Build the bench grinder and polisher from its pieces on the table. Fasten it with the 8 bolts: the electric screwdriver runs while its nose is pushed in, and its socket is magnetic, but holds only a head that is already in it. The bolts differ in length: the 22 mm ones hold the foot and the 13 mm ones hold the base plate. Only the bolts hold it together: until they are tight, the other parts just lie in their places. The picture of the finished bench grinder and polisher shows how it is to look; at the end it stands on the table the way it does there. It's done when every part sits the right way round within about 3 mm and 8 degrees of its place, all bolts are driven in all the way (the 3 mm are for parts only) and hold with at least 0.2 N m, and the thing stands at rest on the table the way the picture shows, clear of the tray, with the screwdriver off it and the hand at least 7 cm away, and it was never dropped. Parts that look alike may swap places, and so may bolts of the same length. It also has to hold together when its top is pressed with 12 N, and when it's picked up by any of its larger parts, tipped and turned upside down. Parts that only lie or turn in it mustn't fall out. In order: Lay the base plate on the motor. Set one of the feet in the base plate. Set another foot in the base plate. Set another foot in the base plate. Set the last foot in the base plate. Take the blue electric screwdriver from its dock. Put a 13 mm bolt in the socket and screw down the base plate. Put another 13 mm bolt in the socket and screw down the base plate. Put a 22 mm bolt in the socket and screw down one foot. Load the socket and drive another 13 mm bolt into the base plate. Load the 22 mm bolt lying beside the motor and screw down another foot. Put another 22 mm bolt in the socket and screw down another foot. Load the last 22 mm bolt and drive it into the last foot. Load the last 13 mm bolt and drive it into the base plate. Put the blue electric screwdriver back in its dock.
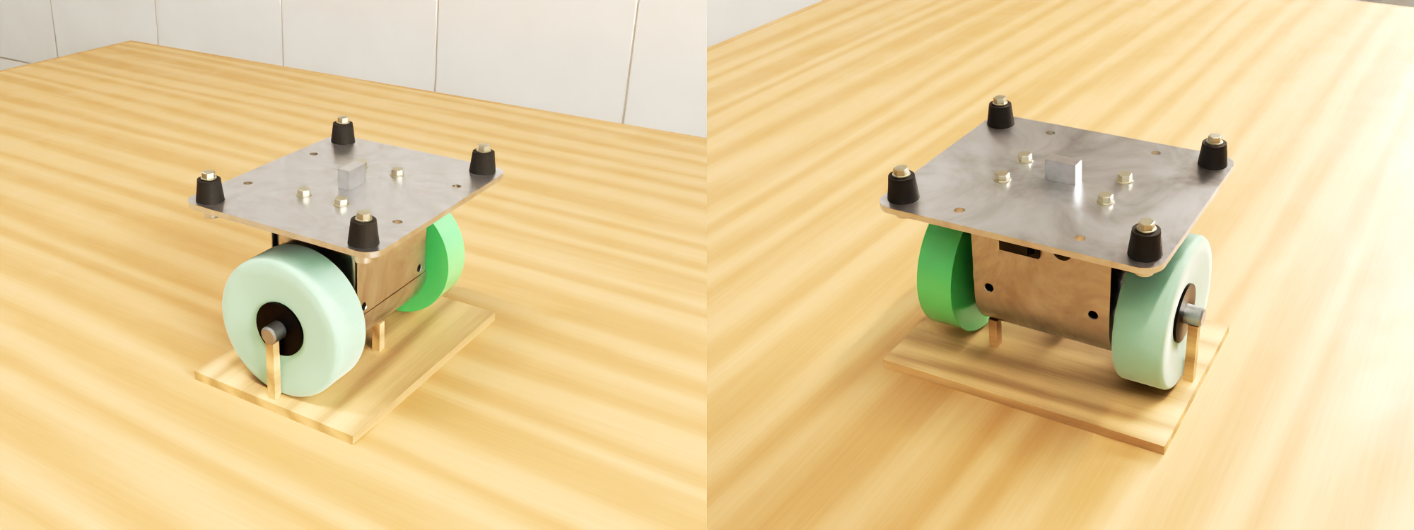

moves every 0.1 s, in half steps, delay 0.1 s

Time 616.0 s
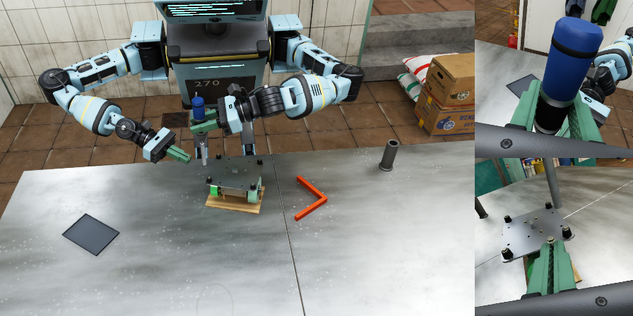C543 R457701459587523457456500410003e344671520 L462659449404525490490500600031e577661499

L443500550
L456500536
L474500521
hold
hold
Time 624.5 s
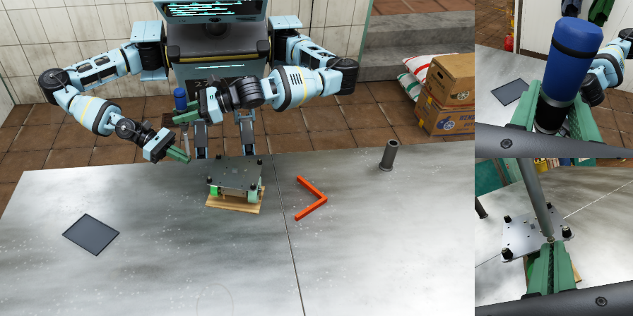C543 R457701459587523457456500410003e344671520 L451660458404525490490500599031e573655498

L501508498
L503508499
L502508501
L500510500
L499512502
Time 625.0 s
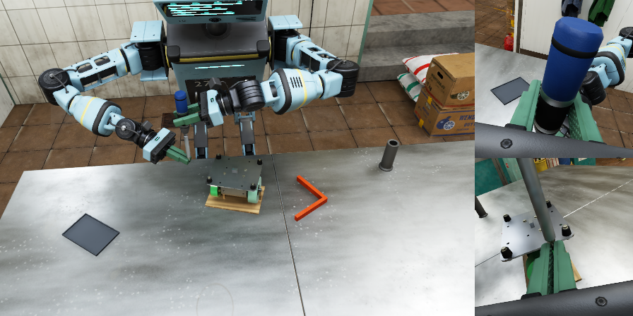C543 R457702459587524457456500410003e344671520 L451662458404525490490500599031e573656498

hold
L500508500
hold
hold
hold
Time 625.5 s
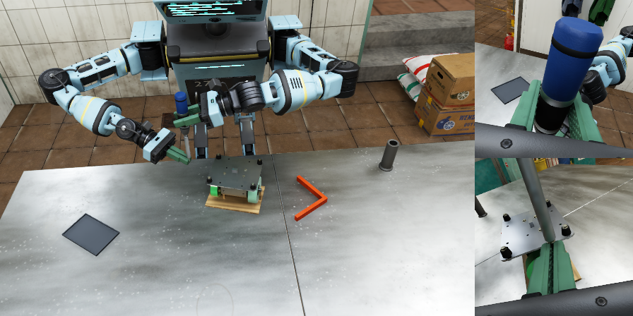C543 R457702459587524457456500410003e344671520 L451662458404525490490500599031e573657498

hold
hold
hold
hold
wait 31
R500496500498500499514
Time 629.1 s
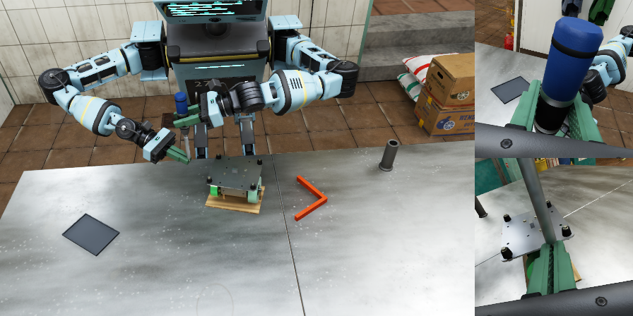C543 R457702459587523457456500410003e344671520 L451663458404525490490500599031e573657498

R500496500498500499507
hold
hold
hold
R488502503 L508492497
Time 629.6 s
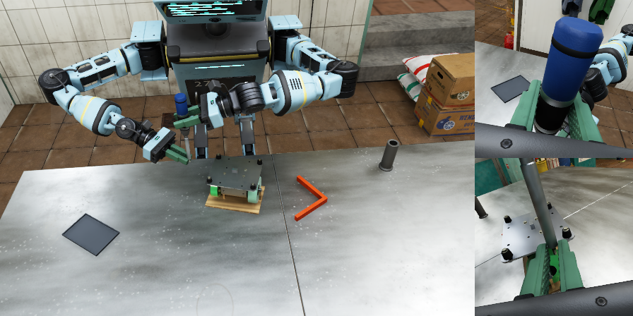C543 R457701459587523457456500410012e344671520 L451664458404526490490500599031e573657498

R471502504501500498540 L521482493
R450502507500500500540 L543482494
R434500508500500500540 L562486501e547498523
R421500508500500500528 L577496506
R416500508 L585498508
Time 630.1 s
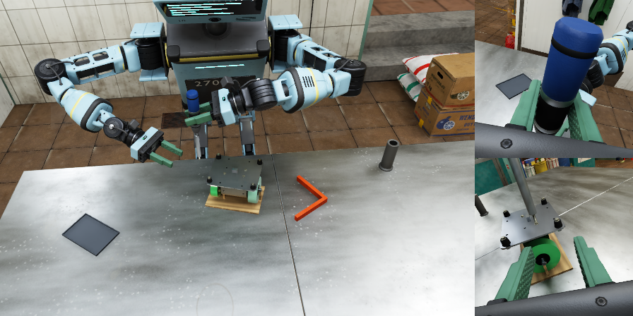C543 R445701460588522457456500410054e340666527 L461661457404525490490500599031e579657500

R418500509e476494564 L578508509
R425502508 L565516509
R442504505 L543530507
R462500501e492516531 L525538503
R479500501 L511538501
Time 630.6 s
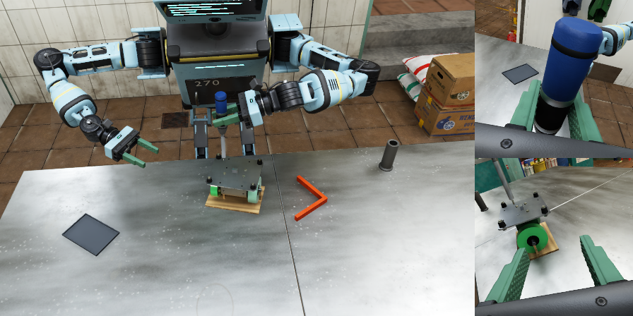C543 R426701462588522457456500410060e334664543 L478665460404525490490500599031e593663509

L504534500
L502518501
hold
hold
hold
hold
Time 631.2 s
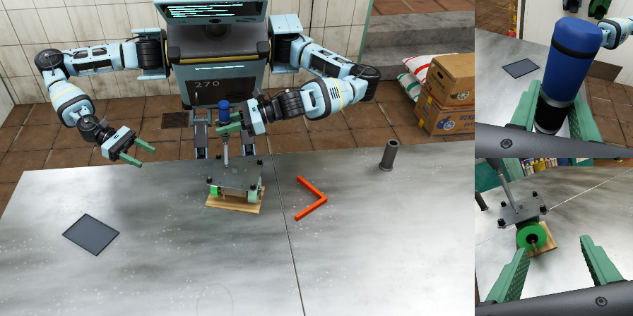C543 R425701462588522457456500410060e334666545 L479671460404525490490500599031e595668510

hold
hold
hold
hold
hold
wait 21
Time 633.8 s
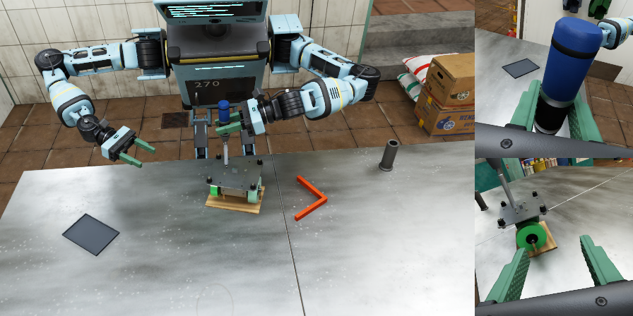C543 R425701462588522457456500410060e334666545 L479671460404525490490500599031e594668510

hold
hold
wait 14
L500500500
L501502498
L501506498
